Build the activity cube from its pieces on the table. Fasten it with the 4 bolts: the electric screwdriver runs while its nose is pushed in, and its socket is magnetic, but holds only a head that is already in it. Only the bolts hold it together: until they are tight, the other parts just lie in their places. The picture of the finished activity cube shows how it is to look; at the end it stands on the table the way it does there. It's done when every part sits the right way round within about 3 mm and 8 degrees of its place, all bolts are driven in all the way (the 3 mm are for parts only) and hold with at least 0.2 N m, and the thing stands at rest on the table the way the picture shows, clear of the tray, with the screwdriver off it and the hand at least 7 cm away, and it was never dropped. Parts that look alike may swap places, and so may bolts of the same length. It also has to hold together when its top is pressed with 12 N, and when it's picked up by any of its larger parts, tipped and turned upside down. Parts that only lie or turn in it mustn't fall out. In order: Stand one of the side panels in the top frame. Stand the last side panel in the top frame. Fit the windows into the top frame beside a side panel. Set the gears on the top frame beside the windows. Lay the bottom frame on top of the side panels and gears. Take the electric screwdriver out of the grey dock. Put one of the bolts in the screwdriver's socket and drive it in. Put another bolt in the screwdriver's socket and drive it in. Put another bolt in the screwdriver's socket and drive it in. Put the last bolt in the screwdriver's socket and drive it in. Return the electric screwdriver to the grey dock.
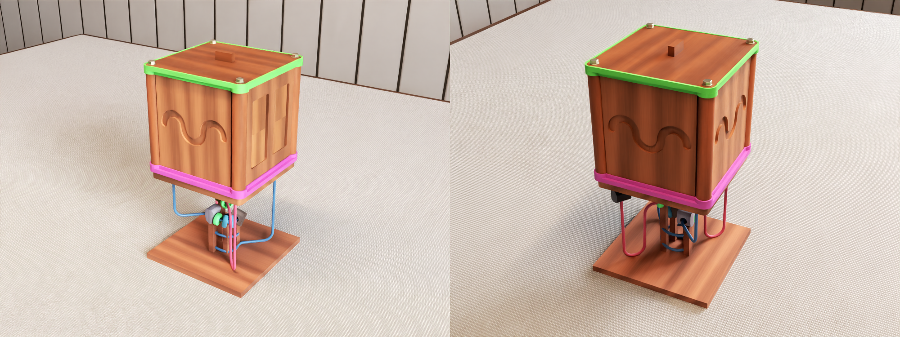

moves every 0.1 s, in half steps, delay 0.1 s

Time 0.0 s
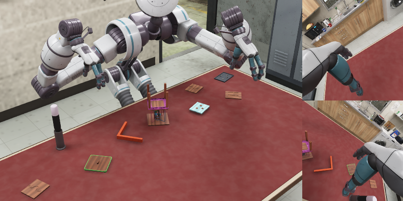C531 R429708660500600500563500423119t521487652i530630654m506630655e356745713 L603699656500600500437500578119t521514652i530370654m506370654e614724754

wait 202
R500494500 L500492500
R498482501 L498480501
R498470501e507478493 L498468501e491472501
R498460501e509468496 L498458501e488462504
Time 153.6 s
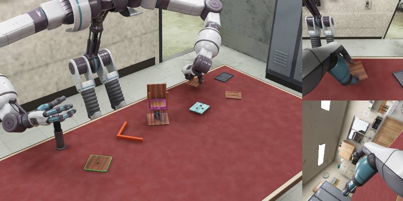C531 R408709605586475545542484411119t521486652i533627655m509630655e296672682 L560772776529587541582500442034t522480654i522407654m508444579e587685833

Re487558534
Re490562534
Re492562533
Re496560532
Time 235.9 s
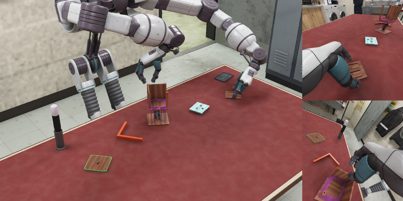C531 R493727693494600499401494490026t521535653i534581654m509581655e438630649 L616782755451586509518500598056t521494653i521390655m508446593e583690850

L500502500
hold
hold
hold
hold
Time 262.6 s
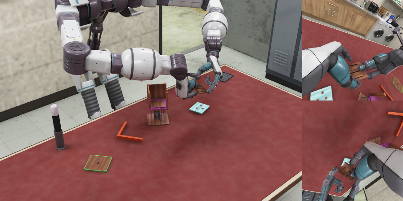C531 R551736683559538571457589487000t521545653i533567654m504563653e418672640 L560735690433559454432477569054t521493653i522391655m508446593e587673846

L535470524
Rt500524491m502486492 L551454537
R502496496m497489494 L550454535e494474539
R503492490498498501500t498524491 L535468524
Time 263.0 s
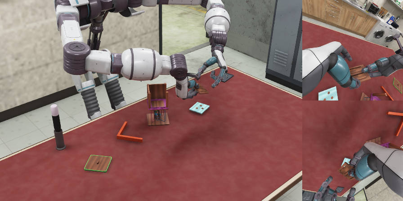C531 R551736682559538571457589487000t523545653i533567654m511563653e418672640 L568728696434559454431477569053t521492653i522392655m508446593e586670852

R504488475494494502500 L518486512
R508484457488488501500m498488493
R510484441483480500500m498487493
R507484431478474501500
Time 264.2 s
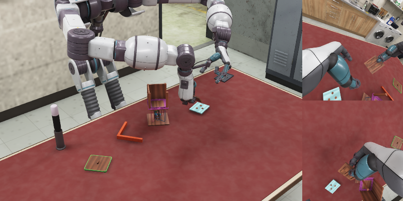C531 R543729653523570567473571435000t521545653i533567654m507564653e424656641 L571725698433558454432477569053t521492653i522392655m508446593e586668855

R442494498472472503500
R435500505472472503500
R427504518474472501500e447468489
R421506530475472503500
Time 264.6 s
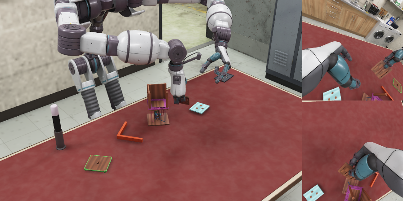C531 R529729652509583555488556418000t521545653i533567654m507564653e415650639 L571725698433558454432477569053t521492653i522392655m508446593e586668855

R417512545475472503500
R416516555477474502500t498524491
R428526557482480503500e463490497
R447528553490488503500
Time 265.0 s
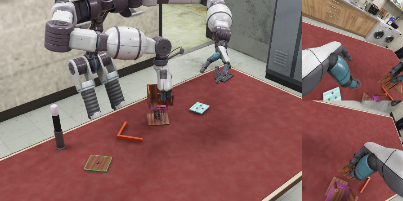C531 R511733662499592540504540408000t521545653i533567654m507564653e403645637 L571725698433559454432477569053t521492653i522392655m508446593e586668855

R471524538497494502500
R486522525
R497510512
hold
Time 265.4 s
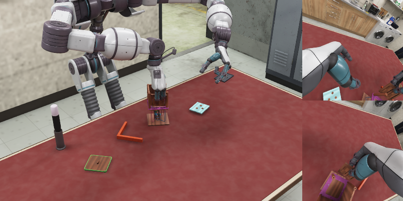C531 R506737669497593537507537407000t521545653i533567654m507564653e400646637 L571725698433559454432477569053t521492653i522392655m508446593e586667855

hold
hold
hold
hold
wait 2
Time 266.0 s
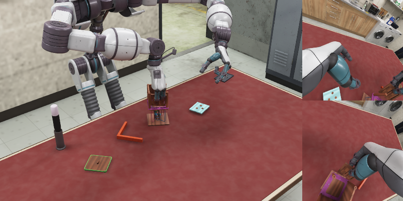C531 R506737669496593537507537408000t521545653i533567654m507564653e401646637 L571725698433559454432477569053t521492653i522392655m508446593e586667855

hold
hold
hold
Rt498524491
hold
hold
hold
hold
hold
hold
hold
hold
Rt497524491
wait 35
Rm500488493
hold
Ri498490496
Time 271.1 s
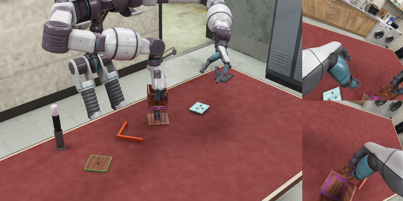C531 R506737669496593537507537408000t520545653i533567654m508564654e401646637 L571725698433559454432477569053t521492653i522392655m508446593e586667855

Rm500488494
hold
hold
Rt497524490m498489494
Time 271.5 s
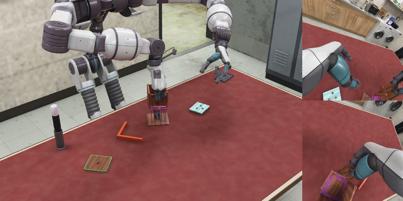C531 R506737669496593537507537408000t520545653i533566654m510564654e401646637 L571725698433559454432477569053t521492653i522392655m508446593e586667855

hold
hold
hold
Rm498488494
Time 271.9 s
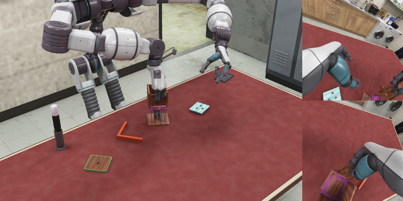C531 R506737669496593537507537408000t520545653i533566654m509565654e401646637 L571725698433559454432477569053t521492653i522392655m508446593e586667855

hold
Rt498524491m499487493
Rm500486492
hold
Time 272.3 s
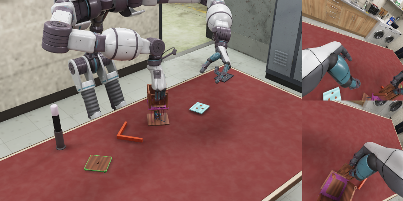C531 R506737669496593537507537408000t519545653i533566654m509565654e401646637 L571725698433559454432477569053t521492653i522392655m508446593e586667855

Rm498488494
Ri499492497m496490495
hold
Rt499524491m497488494
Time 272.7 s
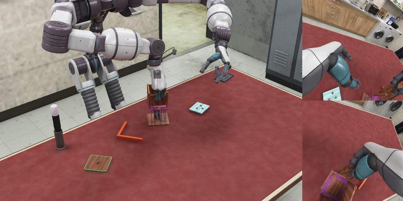C531 R506737669496593537507537408000t519545653i533566654m509565654e401646637 L571725698433559454432477569053t521492653i522392655m508446593e586667855

Rt500524491m499486492
Rt501524491
hold
Rm497488494
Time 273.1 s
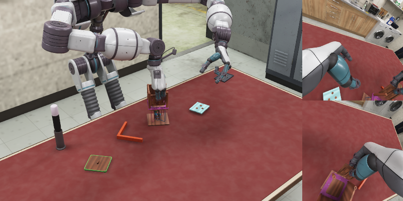C531 R506737669496593537507537408000t519545653i533566654m512565654e401646637 L571725698433559454432477569053t521492653i522392655m508446593e586667855

Rt501524491
hold
Rm497487493
Rt502524491
hold
Rm496487493
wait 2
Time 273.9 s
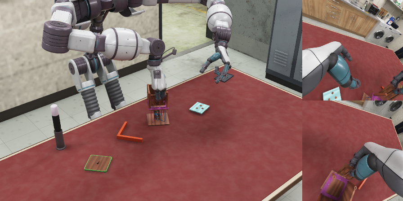C531 R506737669496593537507537408000t519545653i533566654m510565654e401646637 L571725698433559454432477569053t521492653i522392655m508446593e586667855

Rt503524491m498486492
Rm498485492
hold
hold
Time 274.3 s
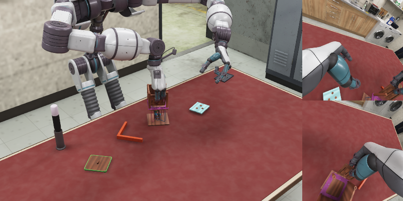C531 R506737669496593537507537408000t519545653i533566654m506565654e401646637 L571725698433559454432477569053t521492653i522392655m508446593e586667855

Rt504525491m501485491
Ri498491496m502485491
hold
Rm499486492
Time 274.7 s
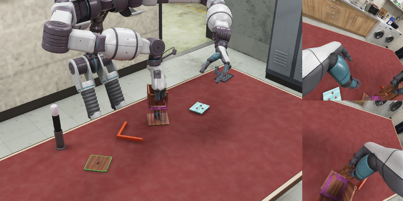C531 R506737669496593537507537408000t520545653i533566654m510565654e401646637 L571725698433559454432477569053t521492653i522392655m508446593e586667855

Rm496488494
hold
Rm498487493
Rm499486492
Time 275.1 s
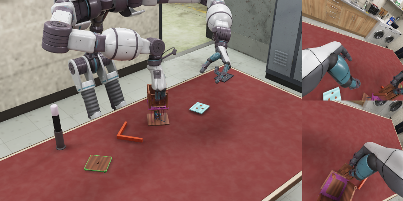C531 R506737669496593537507537408000t520545653i533566654m509565654e401646637 L571725698433559454432477569053t521492653i522392655m508446593e586667855

hold
hold
Rm496487493
hold
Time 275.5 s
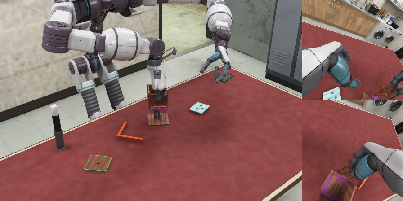C531 R506737669496593537507537408000t521545653i533566654m512565654e401646637 L571725698433559454432477569053t521492653i522392655m508446593e586667855

hold
Rm498486492
hold
hold
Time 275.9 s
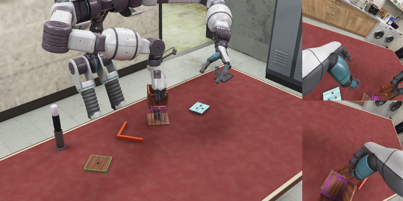C531 R506737669496593537507537408000t521545653i533566654m511565654e401646637 L571725698433559454432477569053t521492653i522392655m508446593e586667855

Rm496487493
Ri498492497
R501500502t502525491
R504498505
R503498508
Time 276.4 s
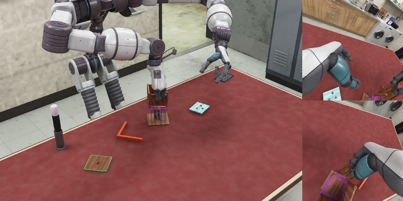C531 R506737669496593537507537408000t521545653i533567654m511565654e401646637 L571725698433559454432477569053t521492653i522392655m508446593e586667855

R503498508
R502502506499502498500
R501506504t503525490m496486492
R498510504500500500500
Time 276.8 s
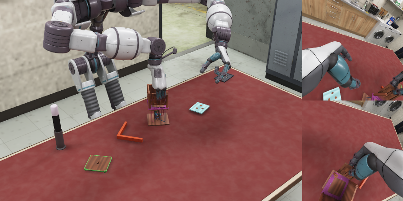C531 R506737671497593537507537407000t521545653i533567654m511565654e402646637 L571725698433559454432477569053t521492653i522392655m508446593e586667855

R498510504
R501510504m501485492
R501508504t503524491i498490496
R501508504
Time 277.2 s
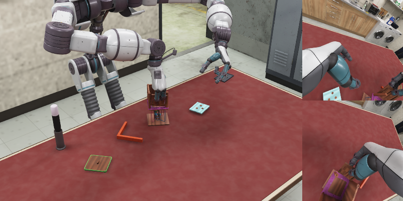C531 R506739672497593537507537407000t521546653i533568654m506564654e402647637 L571725698433559454432477569053t521492653i522392655m508446593e586667855

R499508506t502524491m500486492
R499510506
R498510504t501524491
R500510503
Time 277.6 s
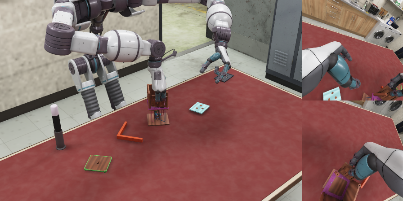C531 R506741673497593537507537407000t522546653i533568654m508564654e403648637 L571725698433559454432477569053t521492653i522392655m508446593e586667855

R501508504
R501506504
R500504503
R500500500
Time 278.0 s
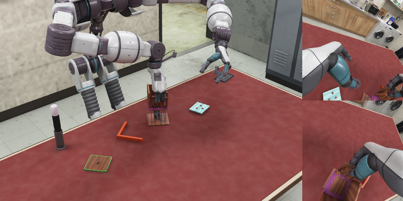C531 R506743673497593537507537407000t522545653i533568654m507564654e403649637 L571725698433559454432477569053t521492653i522392655m508446593e586667855

hold
Rt500524491
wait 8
Rt500524491
hold
Rt499524491m500487493
hold
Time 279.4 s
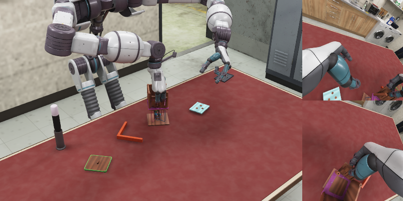C531 R506743673497593537507537407000t521545653i533568654m507564654e403649637 L571725698433559454432477569053t521492653i522392655m508446593e586667855

hold
Rm498488493
hold
hold
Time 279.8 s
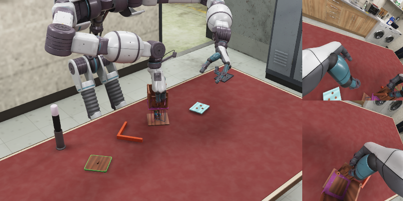C531 R506743673497593537507537407000t521545653i533567654m509564654e403649637 L571725698433559454432477569053t521492653i522392655m508446593e586667855

hold
Rm499487493
hold
hold
Rm497488493
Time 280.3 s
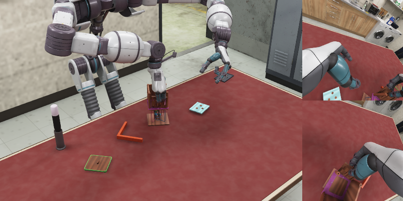C531 R506743673497593537507537407000t521545653i533567654m511564654e403649637 L571725698433559454432477569053t521492653i522392655m508446593e586667855

Rt499525490
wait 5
Ri499491496m496488493
hold
hold
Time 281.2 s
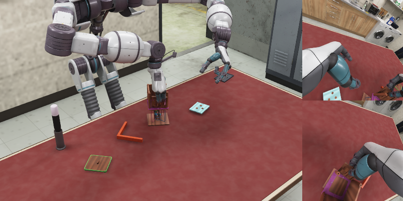C531 R506743673497593537507537407000t521545653i533567654m511564654e403649637 L571725698433559454432477569053t521492653i522392655m508446593e586667855

Ri498491497m497487493
hold
R499498498500498500500
R499498498500496497500
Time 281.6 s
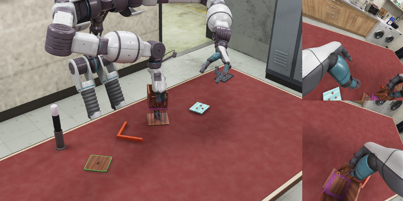C531 R506743673497593537507537407000t521545653i533567654m510565654e403649637 L571725698433559454432477569053t521492653i522392655m508446593e586667855

R499496498500496497500t500524491
R499498498500496497500
R500496497500494497500
R499498498502494496500
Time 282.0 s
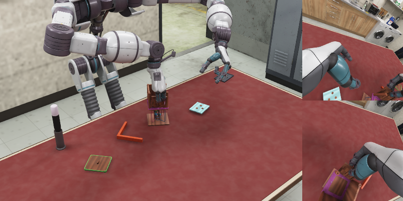C531 R506742673497593537510537408000t521545653i533567654m510565654e402649637 L571725698433559454432477569053t521492653i522392655m508446593e586667855

R499498498502494496500
R499500498500494497500
R500498500500494497500
R500498500502496496500m497486493
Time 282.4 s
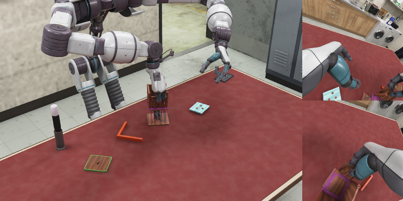C531 R506742673498593537515537408000t521545653i533567654m510565654e399650636 L571725698433559454432477569053t521492653i522392655m508446593e586667855

R499498498502496496500
R499498498502494499500
R500500500502494499500
R500504503m498486492
